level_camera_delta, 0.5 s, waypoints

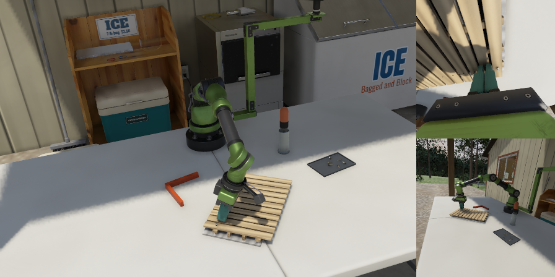R -19 814 972, -28 95 11, -37 -1 -93, 6. Camera 1622, -4 49 87, 100 8 0

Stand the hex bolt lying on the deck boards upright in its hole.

R500502500500500500494
